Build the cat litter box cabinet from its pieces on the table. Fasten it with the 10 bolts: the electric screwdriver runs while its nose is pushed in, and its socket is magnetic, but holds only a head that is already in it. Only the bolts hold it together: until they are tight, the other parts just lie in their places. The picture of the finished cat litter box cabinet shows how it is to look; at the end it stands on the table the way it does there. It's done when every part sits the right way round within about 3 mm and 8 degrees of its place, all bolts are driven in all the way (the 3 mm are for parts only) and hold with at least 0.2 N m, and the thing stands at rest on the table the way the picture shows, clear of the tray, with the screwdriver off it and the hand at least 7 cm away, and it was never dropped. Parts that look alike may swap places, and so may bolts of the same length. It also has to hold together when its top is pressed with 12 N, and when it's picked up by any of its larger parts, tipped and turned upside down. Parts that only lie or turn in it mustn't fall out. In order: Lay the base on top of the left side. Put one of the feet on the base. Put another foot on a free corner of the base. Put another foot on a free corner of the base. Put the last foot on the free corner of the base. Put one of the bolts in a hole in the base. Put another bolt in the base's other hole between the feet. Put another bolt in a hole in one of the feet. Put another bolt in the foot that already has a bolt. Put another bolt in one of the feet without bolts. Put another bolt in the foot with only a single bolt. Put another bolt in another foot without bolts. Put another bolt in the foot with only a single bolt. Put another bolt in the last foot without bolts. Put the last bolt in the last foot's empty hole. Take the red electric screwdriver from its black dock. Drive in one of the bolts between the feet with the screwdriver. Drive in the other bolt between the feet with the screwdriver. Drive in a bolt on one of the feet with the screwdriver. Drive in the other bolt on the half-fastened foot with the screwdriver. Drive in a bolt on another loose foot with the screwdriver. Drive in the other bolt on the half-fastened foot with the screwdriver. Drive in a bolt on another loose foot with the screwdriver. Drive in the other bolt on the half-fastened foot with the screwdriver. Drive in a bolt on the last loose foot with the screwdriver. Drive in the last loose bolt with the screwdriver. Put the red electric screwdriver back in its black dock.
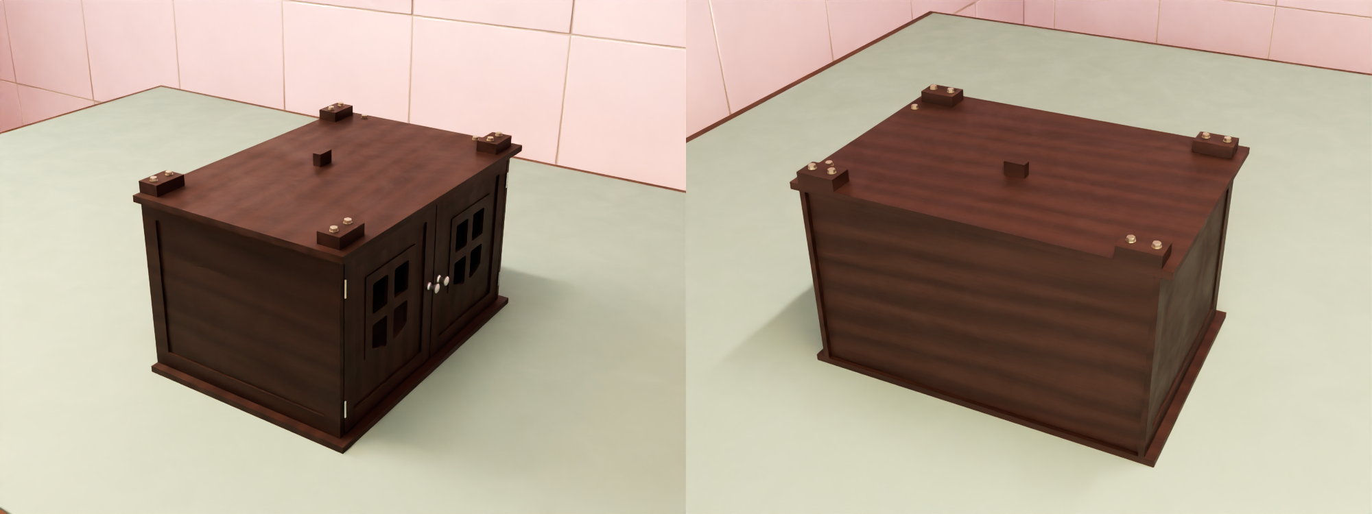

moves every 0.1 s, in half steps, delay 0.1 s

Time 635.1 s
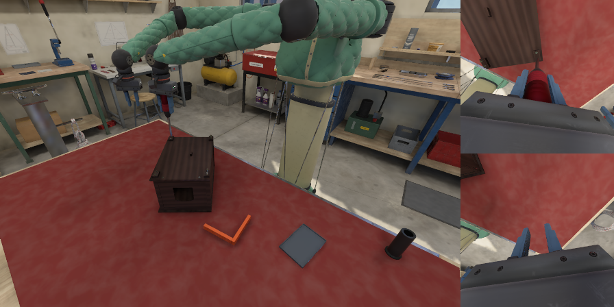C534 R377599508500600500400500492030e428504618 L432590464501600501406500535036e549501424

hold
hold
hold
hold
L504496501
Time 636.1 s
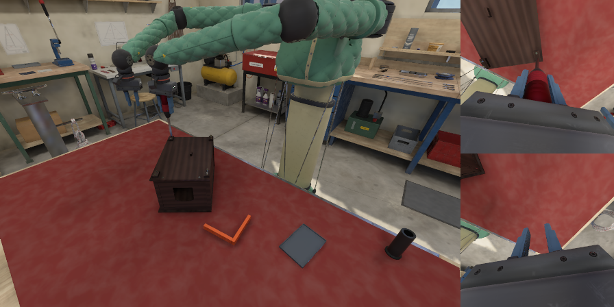C534 R377599508500600500400500492030e428504618 L432590464501600501406500535036e549501425

hold
hold
L504504501
hold
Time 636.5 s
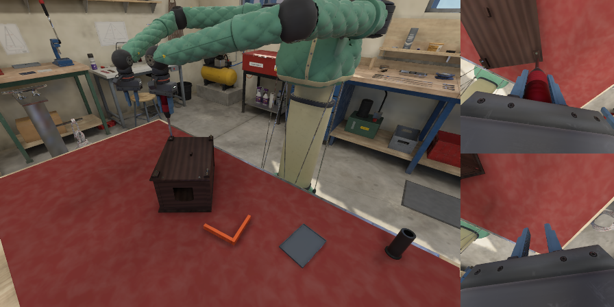C534 R377600508500600500400500492030e428504617 L432591464501600501406501535036e549501425

hold
hold
hold
L504504499
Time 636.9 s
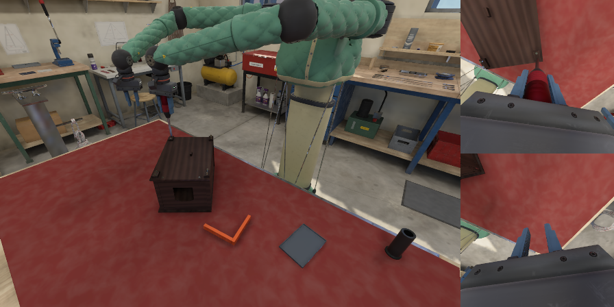C534 R377599508500600500400500492030e428504617 L432591464501600501406501535036e549501425

hold
hold
L504504501
hold
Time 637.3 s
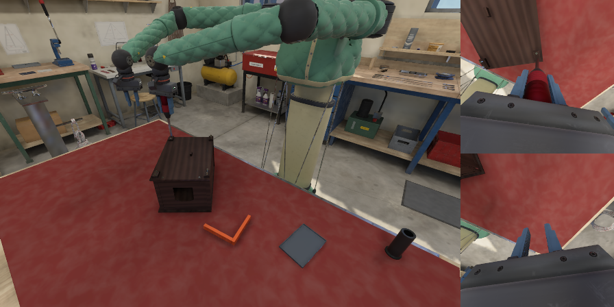C534 R377599508500600500400500492030e428504617 L432591464501600501406500535036e549502425

hold
hold
hold
hold
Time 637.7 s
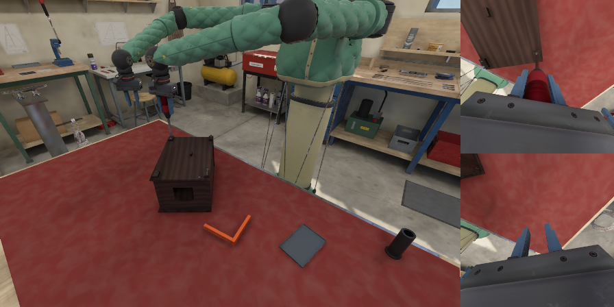C534 R377599508500600500400500492030e428504617 L432591464501600501406501535036e549502425

hold
hold
hold
hold
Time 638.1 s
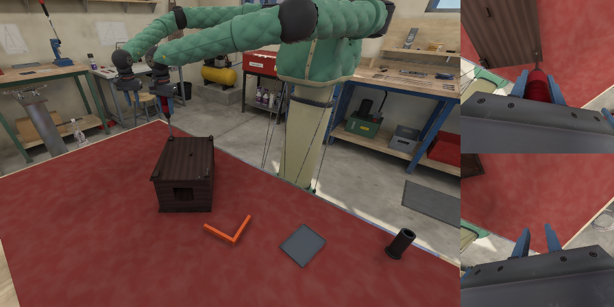C534 R377599508500600500400500492030e428504617 L432591464501600501406501535036e549502425

L504504501
hold
hold
hold
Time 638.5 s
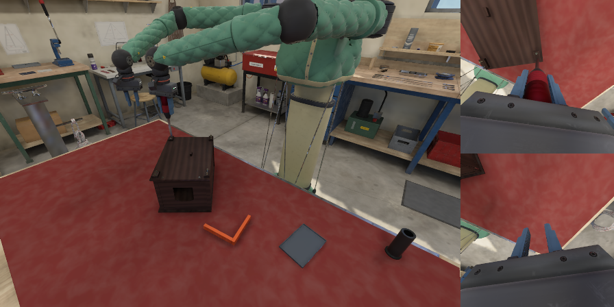C534 R377599508500600500400500492030e428504617 L432591464501600501406501535036e549502425

hold
L504504499
hold
hold
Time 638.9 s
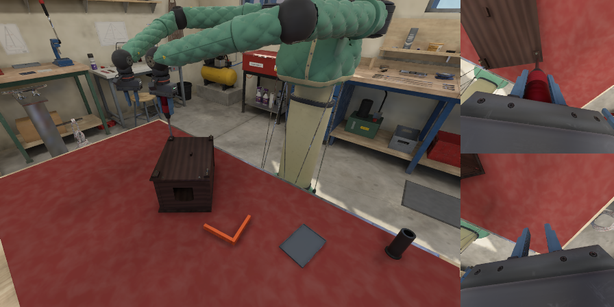C534 R377599508500600500400500492030e428504617 L432591464501600501406501535036e549502425

L504504501
hold
hold
hold
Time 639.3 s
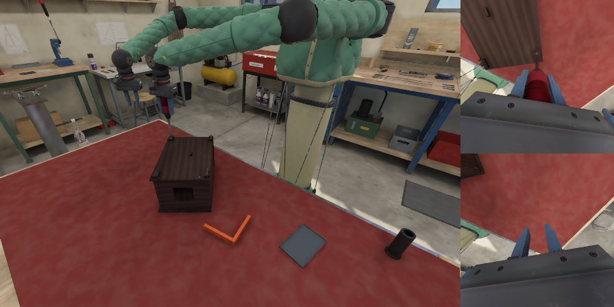C534 R377599508500600500400500492030e428504617 L432592464501600501406501535036e549502425

hold
hold
L504504501
hold
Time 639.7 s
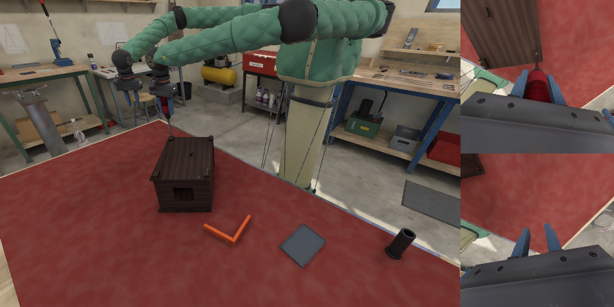C534 R377599508500600500400500492030e428504617 L432592464501600501406501535036e549502425

hold
hold
L504504499
hold
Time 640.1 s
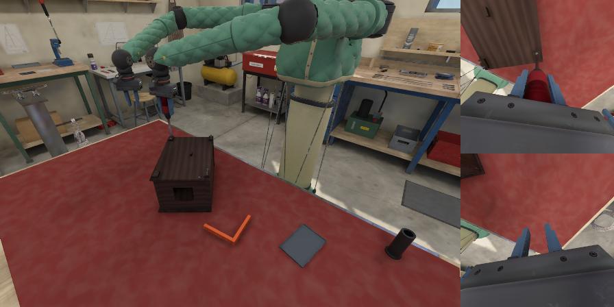C534 R377599508500600500400500492030e428504617 L432592464501600501406501535036e549502425

hold
L504504501
hold
hold
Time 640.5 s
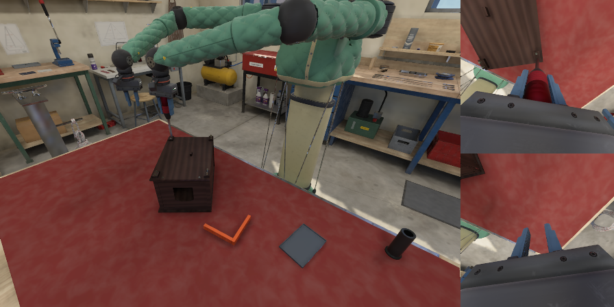C534 R377599508500600500400500492030e428504617 L432592464501600501406501535036e549502425

hold
hold
hold
hold
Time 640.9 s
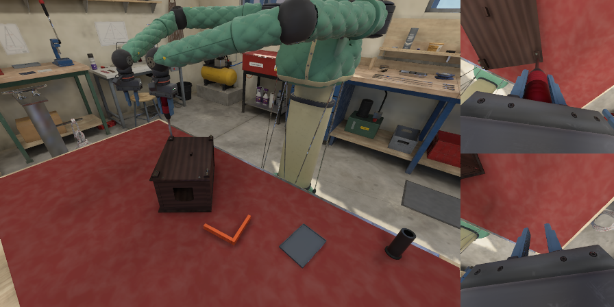C534 R377599508500600500400500492030e428504617 L432592464501600501406501535036e549502425

L504504501
hold
hold
hold
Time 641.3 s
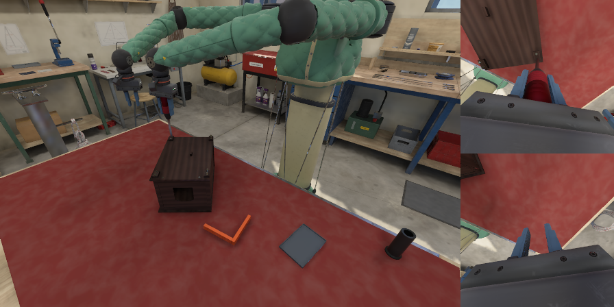C534 R377599508500600500400500492030e428504617 L432592464501600501406501535036e549502425

hold
L504504499
hold
hold
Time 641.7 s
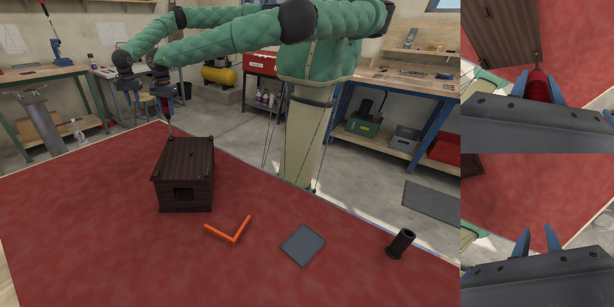C534 R377599508500600500400500492030e428504617 L432592464501600501406501535036e549503425

hold
hold
hold
L504504501
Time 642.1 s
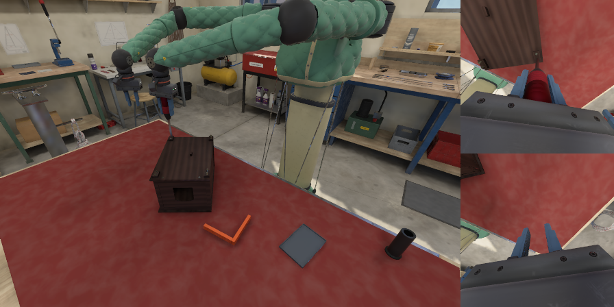C534 R377599508500600500400500492030e428504617 L432592464501600501406500535036e549503425

hold
hold
hold
hold
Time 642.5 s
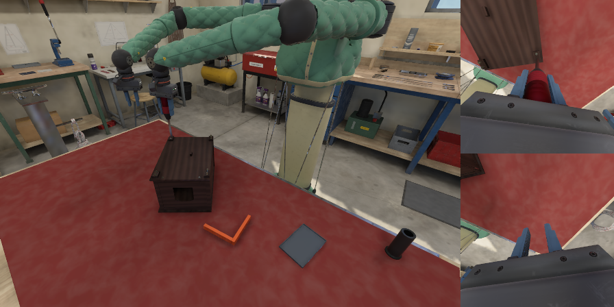C534 R377599508500600500400500492030e428504617 L432593464501600501406501535036e549503425

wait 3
L504502499
L504498499
L504492499
L502488500
L502486500
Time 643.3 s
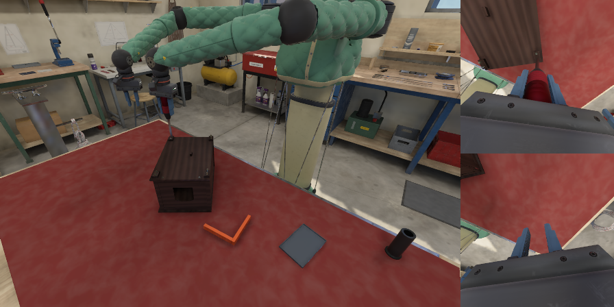C534 R377600508500600500400500492030e428504617 L432592464501600501406500535036e549502425

L504478501
L504474501
L505478503
hold
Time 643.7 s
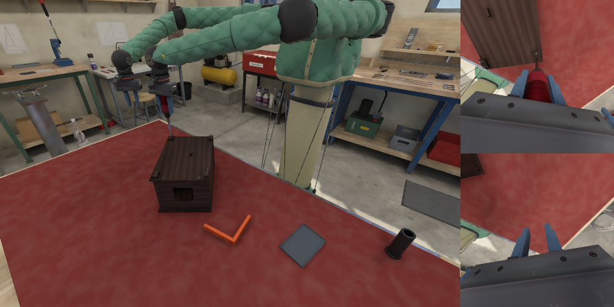C534 R376600507500600500400500492030e428504618 L432590464501600501406501535036e549501424

hold
hold
hold
hold
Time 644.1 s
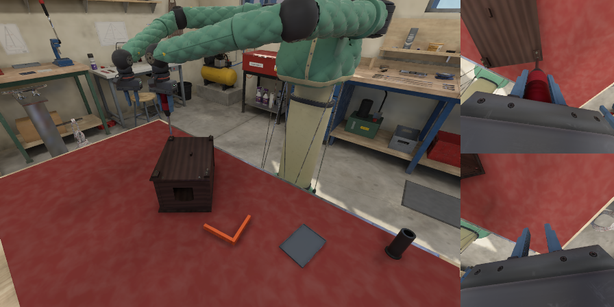C534 R377599508500600500400500492030e428504618 L432589464501600501406500535036e549501424

hold
hold
hold
hold
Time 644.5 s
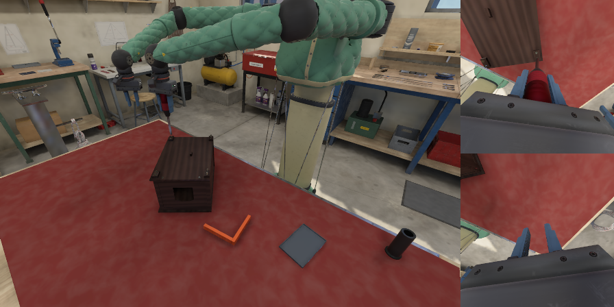C534 R377600508500600500400500492030e428504618 L432589464501600501406500535036e549501424

hold
hold
hold
hold
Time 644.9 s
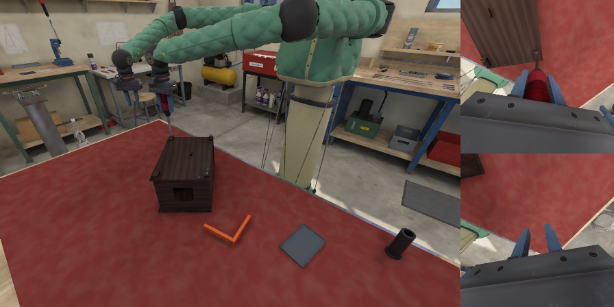C534 R377599508500600500400500492030e428504618 L432589464501600501406500535036e549501424

hold
hold
hold
hold
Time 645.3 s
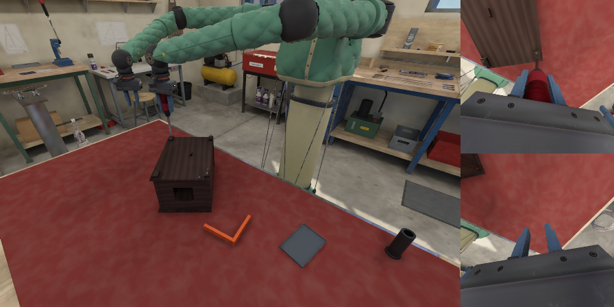C534 R377599508500600500400500492030e428504618 L432589464501600501406500535036e549501424

hold
hold
hold
hold
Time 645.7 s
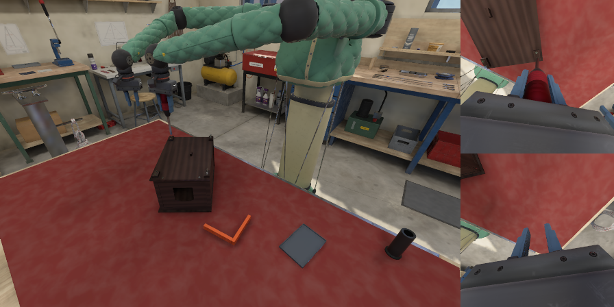C534 R377599508500600500400500492030e428504618 L432589464501600501406500535036e549501424

hold
hold
hold
hold
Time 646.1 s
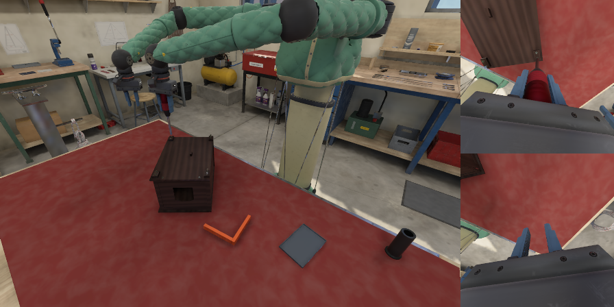C534 R377599508500600500400500492030e428504618 L432589464501600501406500535036e549501424

hold
hold
hold
hold
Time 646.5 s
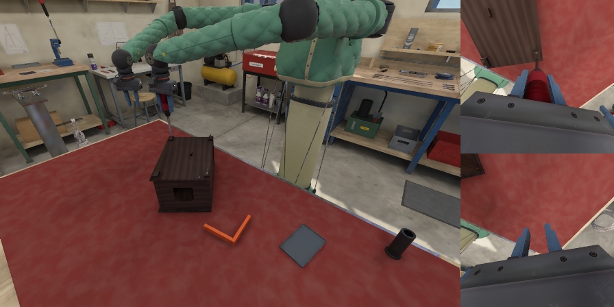C534 R377599508500600500400500492030e428504618 L432589464501600501406500535036e549501424

hold
hold
hold
hold
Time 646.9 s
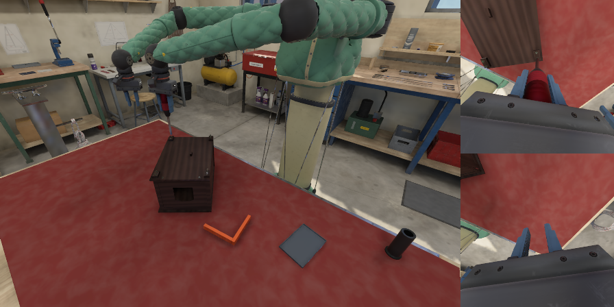C534 R377599508500600500400500492030e428504618 L432589464501600501406500535036e549501424

hold
hold
hold
hold
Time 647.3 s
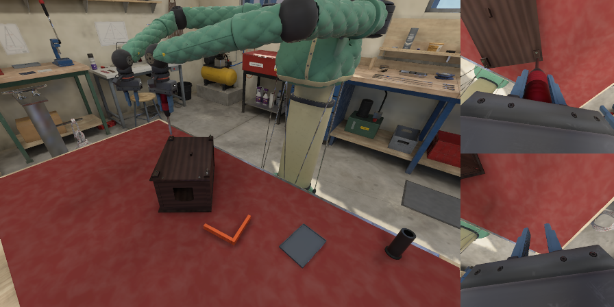C534 R377599508500600500400500492030e428504618 L432589464501600501406500535036e549501424

hold
hold
hold
hold
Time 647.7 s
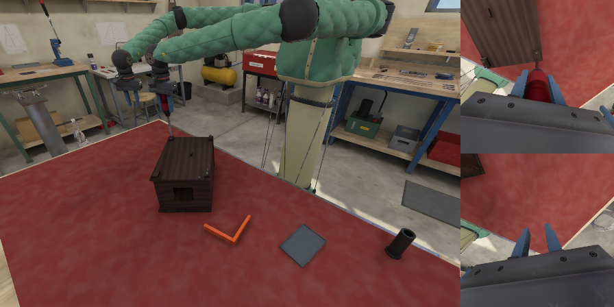C534 R377599508500600500400500492030e428504618 L432589464501600501406500535036e549501424

hold
hold
L504492499
L504490499
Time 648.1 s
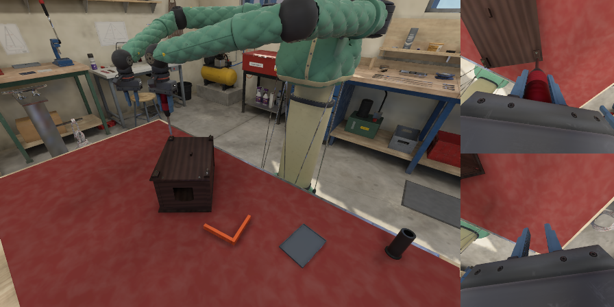C534 R377599508500600500400500492030e428504618 L432589464501600501406500535036e549501424

L504486501
L510484502
L531480501
L554478499e519492480
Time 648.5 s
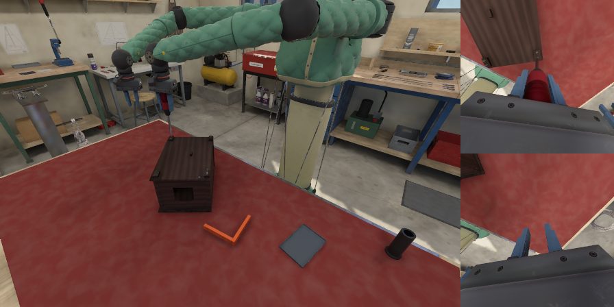C534 R377600508500600500400500492030e428504618 L433587464501600501406501535036e550500424

Re495508476 L579482498
L593490498
L597490499
L599498499
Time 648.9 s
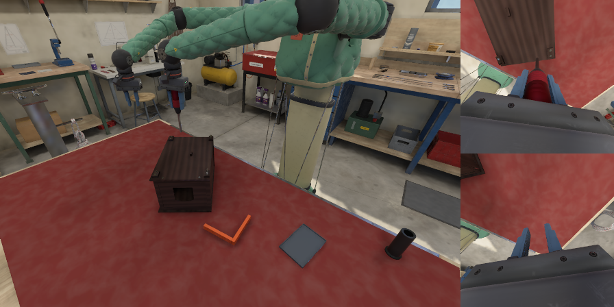C534 R377599507500600500400500492030e428504618 L447585463500600500406500535036e560494414

L598496501
L597498501e546496464
L586496502
L574496501
